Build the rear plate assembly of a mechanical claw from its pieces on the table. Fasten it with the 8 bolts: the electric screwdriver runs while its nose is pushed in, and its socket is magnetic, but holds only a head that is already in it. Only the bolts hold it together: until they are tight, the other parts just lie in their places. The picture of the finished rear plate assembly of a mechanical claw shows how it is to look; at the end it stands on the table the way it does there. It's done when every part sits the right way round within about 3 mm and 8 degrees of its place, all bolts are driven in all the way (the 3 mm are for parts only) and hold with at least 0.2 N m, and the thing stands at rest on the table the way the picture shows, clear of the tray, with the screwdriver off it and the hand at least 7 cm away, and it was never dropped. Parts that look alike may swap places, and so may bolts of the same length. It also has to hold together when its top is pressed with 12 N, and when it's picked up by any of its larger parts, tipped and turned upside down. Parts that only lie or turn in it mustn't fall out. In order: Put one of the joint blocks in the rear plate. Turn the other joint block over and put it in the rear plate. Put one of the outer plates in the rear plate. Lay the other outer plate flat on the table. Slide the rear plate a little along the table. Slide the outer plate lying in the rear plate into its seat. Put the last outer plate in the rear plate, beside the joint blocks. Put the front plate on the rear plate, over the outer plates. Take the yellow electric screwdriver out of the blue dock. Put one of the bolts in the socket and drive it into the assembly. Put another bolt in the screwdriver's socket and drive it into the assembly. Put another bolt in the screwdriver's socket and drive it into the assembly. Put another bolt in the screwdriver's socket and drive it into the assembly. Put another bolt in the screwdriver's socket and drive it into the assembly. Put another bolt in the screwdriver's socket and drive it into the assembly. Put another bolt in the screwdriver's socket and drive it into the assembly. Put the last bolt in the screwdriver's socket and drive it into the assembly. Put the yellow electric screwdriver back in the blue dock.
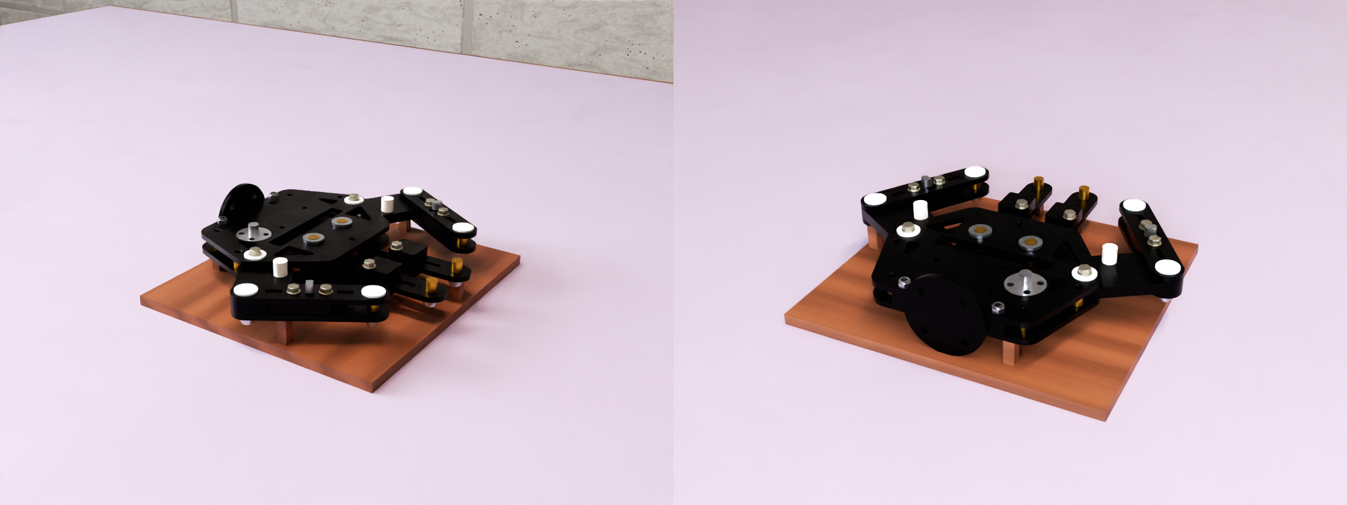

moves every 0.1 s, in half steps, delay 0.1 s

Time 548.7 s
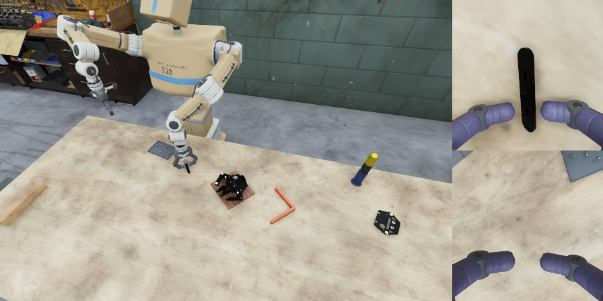C547 R346664475501600501561500420021t500481630i500519631e320579521 L436727435499600500406499466022t500519630i500481630e477623452

L502498503t500497500i500502500
Lt500498500i500502499
Lt500497499i500505498
Lt500496498i500508497
hold
Lt500497499
Lt500497500i500504499
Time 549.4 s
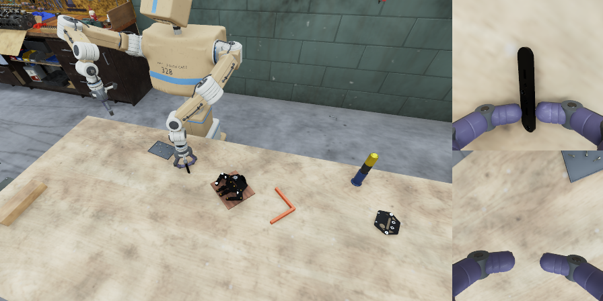C547 R346664475501600501561500420021t500481630i500519631e320579521 L436727435499600500406499466008t500514628i500489628e477623452

Lt500497499
Lt500500502i500498503
Lt500501501i500498502
Lt500499500i500501500
Li500502500
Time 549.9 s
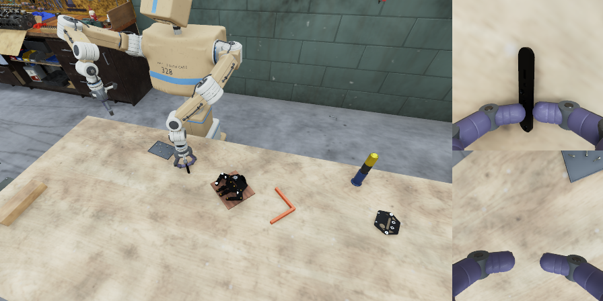C547 R346664475501600501561500420021t500481630i500519631e320579521 L436727435499600500406499466006t500513629i500490628e477623452

L502496503t500497499i500504499
Li500503500
L501496502
Lt500498500
hold
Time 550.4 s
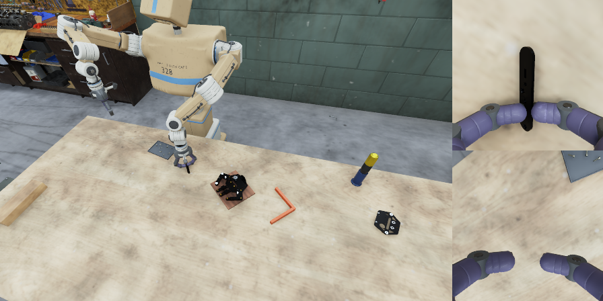C547 R346664475501600501561500420021t500481630i500519631e320579521 L436726435499600500406499466003t500511629i500491628e477623452

Li500503499
Lt500498499i500504499
hold
hold
hold
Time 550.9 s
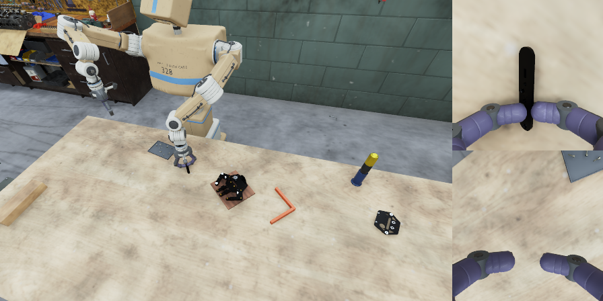C547 R346664475501600501561500420021t500481630i500519631e320579521 L436726435499600500406499466003t500511629i500492629e477623452

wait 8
L504500502500500503500
L504502502494500512500
L505502504491500522500
L505502504490500527500
L507502502492500526500t500498499i500502500
